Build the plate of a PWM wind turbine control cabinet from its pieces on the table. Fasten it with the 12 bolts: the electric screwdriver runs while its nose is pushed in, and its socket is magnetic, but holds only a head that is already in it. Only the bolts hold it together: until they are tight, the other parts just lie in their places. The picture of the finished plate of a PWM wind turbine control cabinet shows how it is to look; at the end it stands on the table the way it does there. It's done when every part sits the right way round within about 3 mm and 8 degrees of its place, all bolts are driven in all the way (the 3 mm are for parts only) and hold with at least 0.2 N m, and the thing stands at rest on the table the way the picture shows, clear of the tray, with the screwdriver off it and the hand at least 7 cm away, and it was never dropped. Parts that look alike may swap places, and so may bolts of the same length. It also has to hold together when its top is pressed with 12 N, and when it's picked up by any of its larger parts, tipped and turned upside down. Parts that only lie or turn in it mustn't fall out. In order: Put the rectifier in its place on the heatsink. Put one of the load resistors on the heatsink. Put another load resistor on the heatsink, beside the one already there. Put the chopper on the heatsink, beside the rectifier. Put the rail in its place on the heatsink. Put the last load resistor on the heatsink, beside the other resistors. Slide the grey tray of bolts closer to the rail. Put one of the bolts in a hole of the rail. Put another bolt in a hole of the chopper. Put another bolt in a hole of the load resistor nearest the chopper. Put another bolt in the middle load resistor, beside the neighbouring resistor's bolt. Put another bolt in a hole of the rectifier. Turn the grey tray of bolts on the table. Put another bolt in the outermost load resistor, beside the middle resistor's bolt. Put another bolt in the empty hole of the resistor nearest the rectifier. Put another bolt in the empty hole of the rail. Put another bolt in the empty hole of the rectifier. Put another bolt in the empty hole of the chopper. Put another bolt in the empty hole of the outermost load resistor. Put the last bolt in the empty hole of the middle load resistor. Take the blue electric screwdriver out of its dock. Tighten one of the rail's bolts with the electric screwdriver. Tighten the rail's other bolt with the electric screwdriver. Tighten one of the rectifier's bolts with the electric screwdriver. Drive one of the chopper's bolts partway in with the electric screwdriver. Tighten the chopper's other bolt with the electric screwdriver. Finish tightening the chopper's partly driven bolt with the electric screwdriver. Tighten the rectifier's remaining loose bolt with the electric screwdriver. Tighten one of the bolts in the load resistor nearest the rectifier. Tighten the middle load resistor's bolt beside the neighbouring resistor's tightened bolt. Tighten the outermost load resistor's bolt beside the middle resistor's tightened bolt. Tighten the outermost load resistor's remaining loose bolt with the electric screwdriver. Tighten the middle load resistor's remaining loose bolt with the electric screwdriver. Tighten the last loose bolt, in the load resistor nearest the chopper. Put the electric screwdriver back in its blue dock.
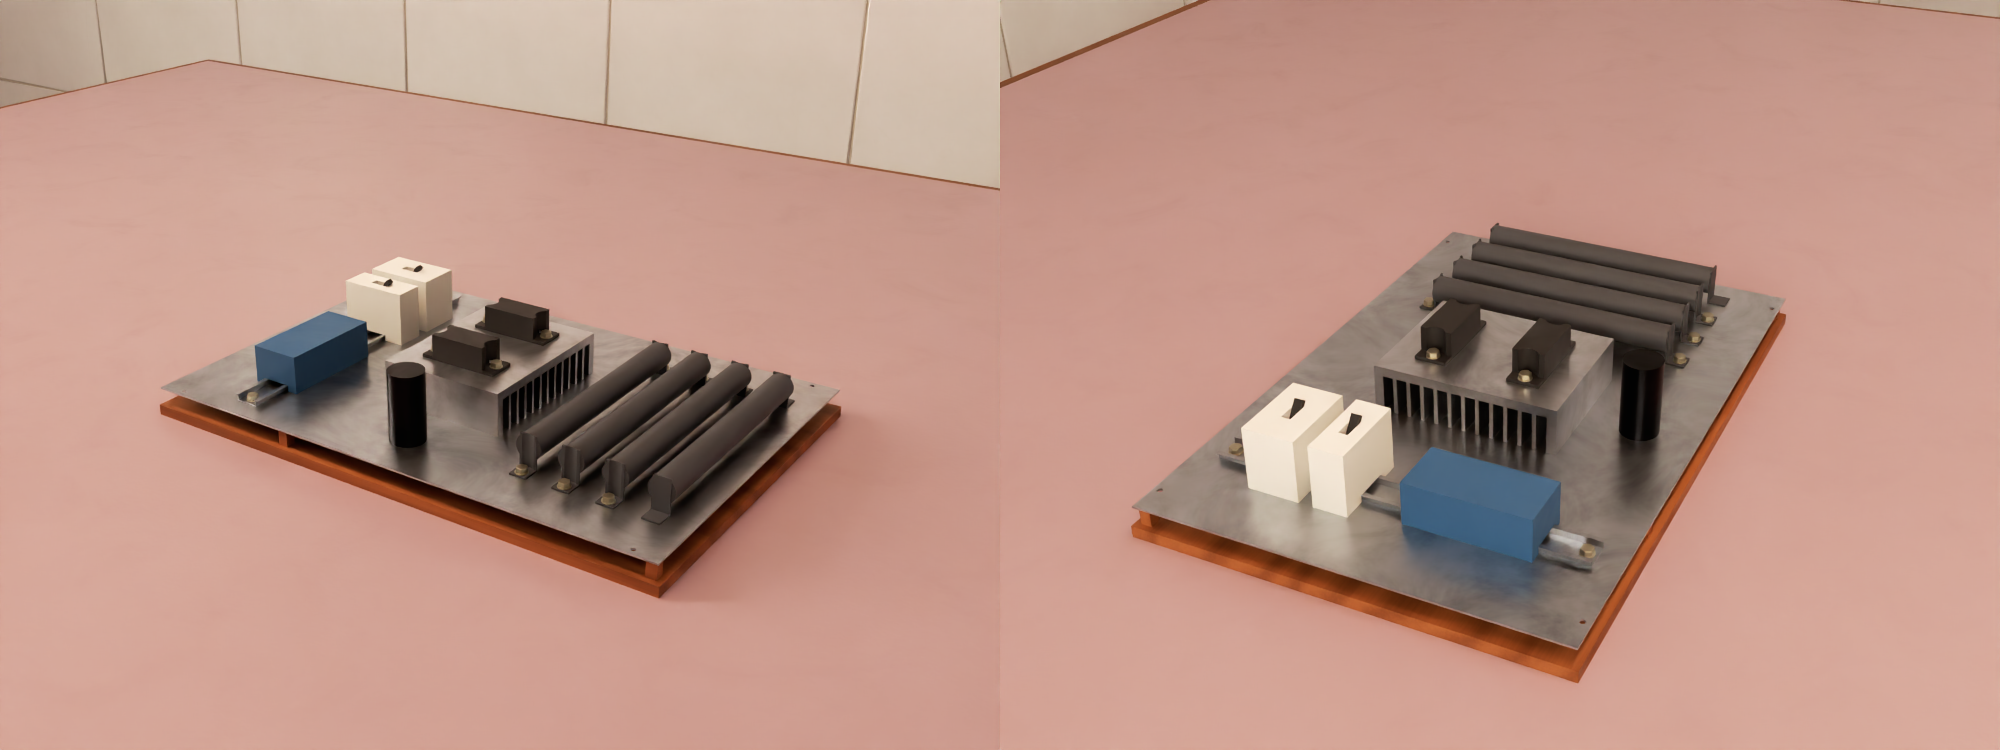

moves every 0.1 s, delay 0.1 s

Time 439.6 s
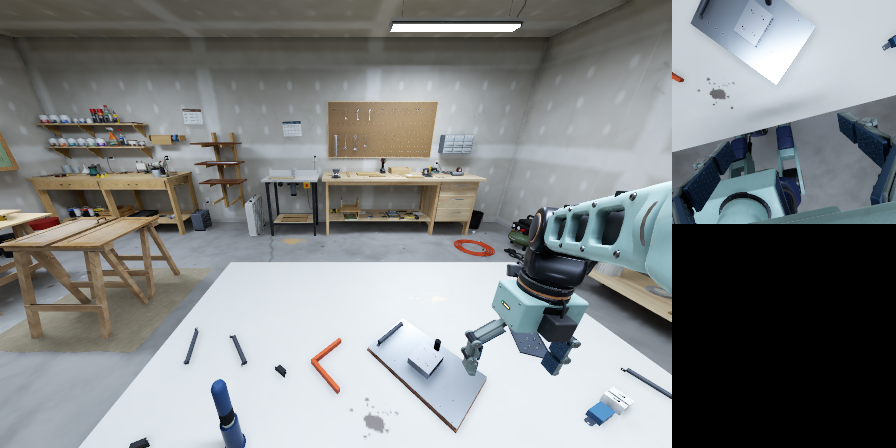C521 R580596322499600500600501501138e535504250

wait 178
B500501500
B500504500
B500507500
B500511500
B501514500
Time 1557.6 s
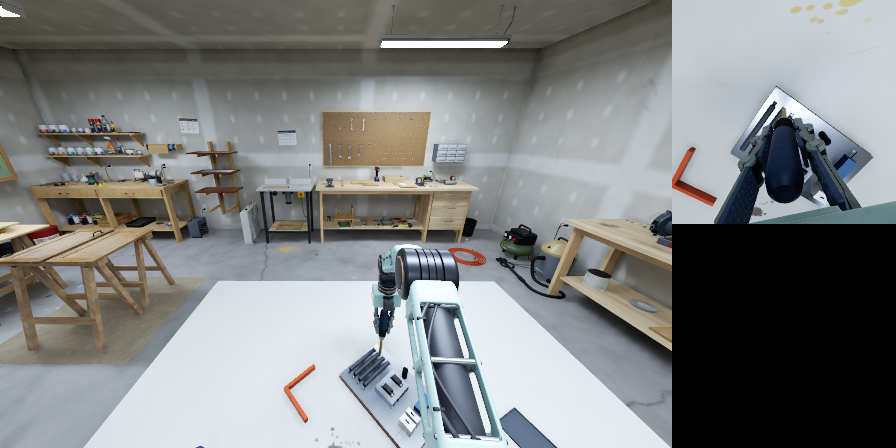C521 R543665411499600501600501501029e538553334

R500500500
hold
R500500500
R500500500
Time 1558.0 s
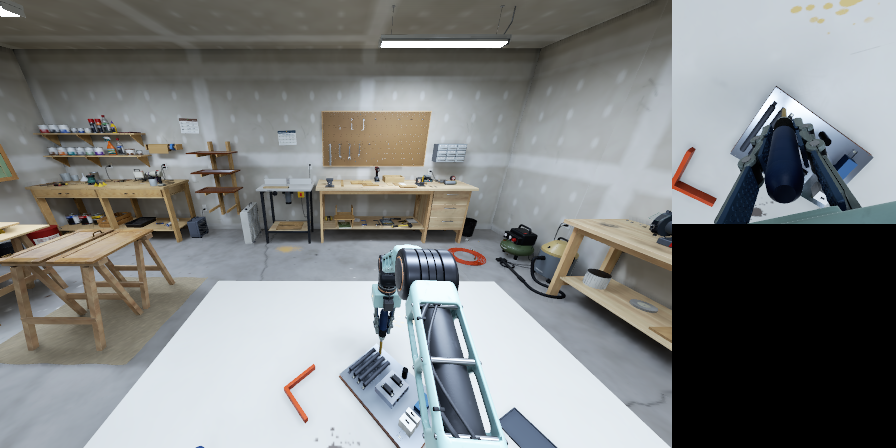C521 R543665411499600501600501501029e538553334

R500500500
R500501500
hold
R500501500
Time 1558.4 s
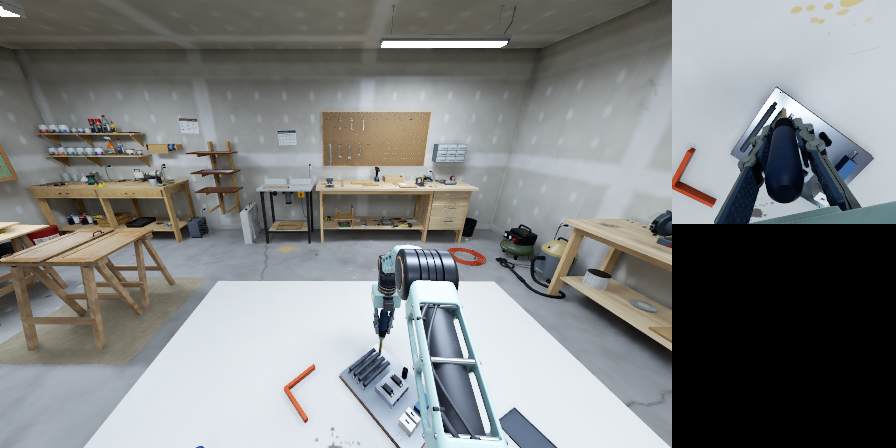C521 R543666411499600502600501501029e538553334

hold
hold
R499500501
hold
hold
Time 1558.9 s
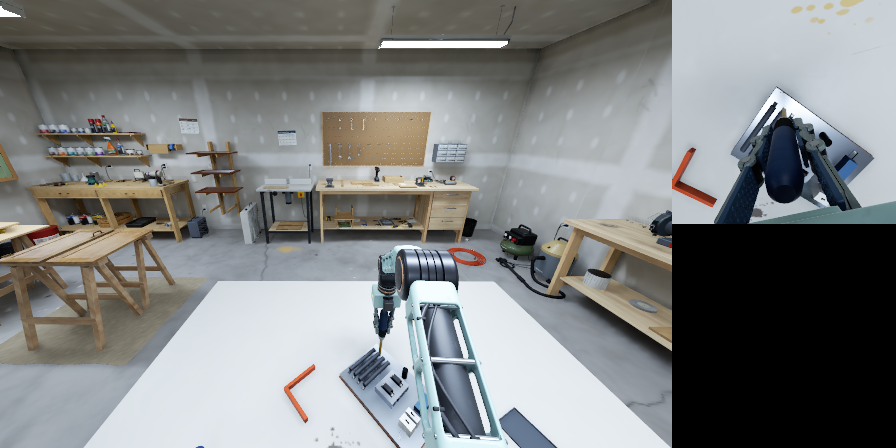C521 R542666412499600501600501501029e538553335

hold
hold
hold
hold
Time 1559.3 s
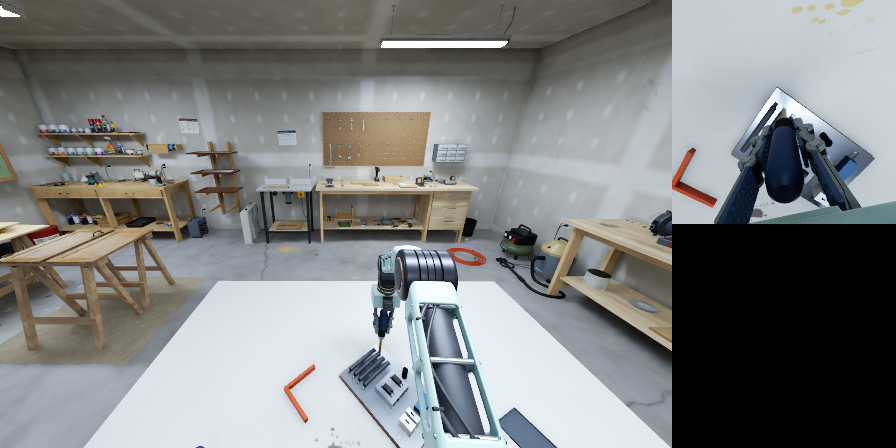C521 R542666412499600501600501501029e538553335

hold
hold
hold
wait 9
R500501500
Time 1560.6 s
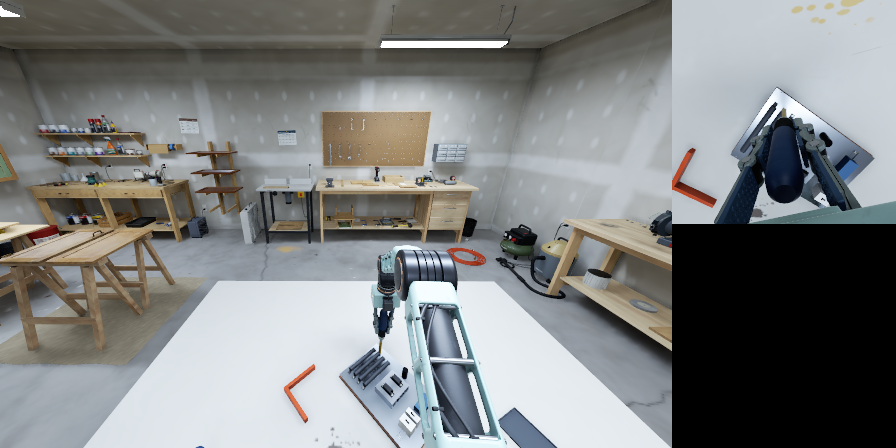C521 R542666412499600501600501501029e538554335

R500504500
R500505500
R500507500
hold
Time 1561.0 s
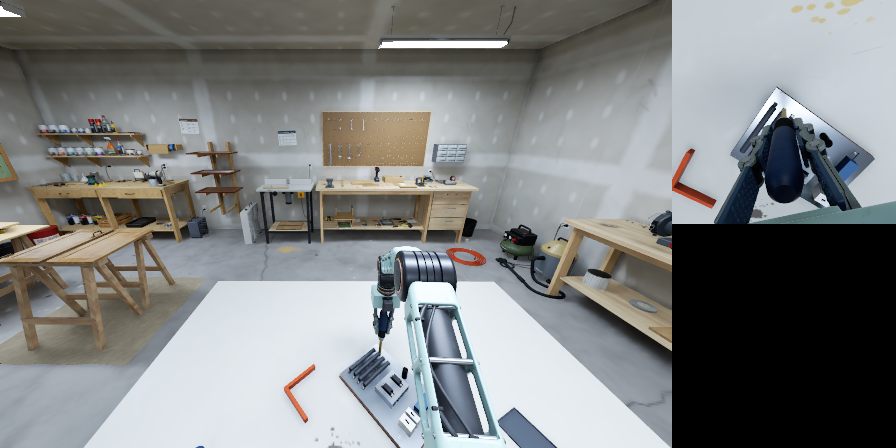C521 R542667412499600501600501501029e538554335

R500505499
R500506499
hold
hold
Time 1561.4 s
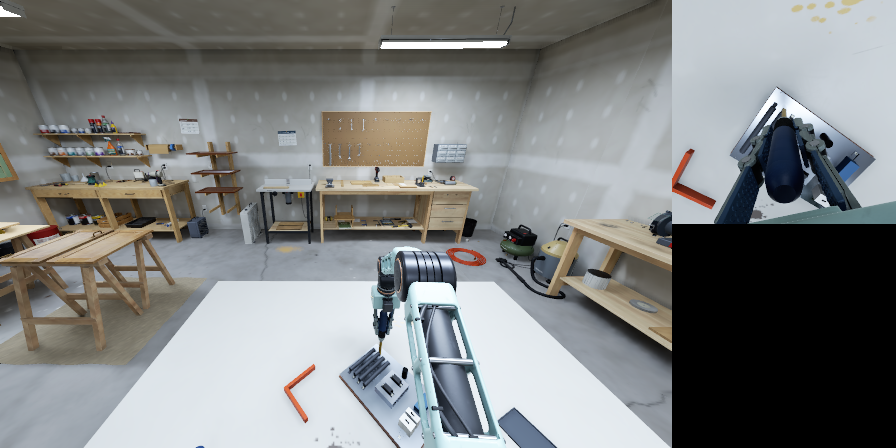C521 R542667412499600501600501501029e538554335

R500506500
hold
hold
R500506499
